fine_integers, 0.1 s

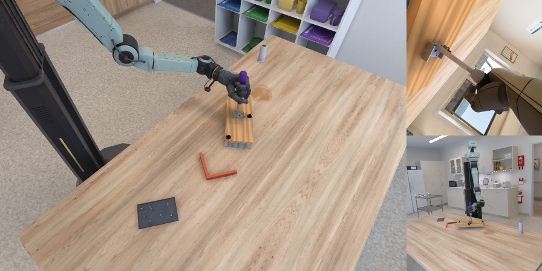R 659 -307 204, -12 -99 -5, 99 -12 -4, 0, tips 44 75 124, 27 49 78, 7 48 78, -13 45 71. Base. Camera 229 -986 945, 21 59 -78, 94 -34 0
65885,-30688,20405,13160,12220,-13006,0,4397,7519,12363,2677,4873,7822,704,4797,7785,-1349,4517,7077,0,0,0

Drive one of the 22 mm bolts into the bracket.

65890,-30692,20255,13135,12207,-13027,0,4364,7690,12252,2702,5574,6919,677,5597,7086,-1439,5217,6484,3,0,0
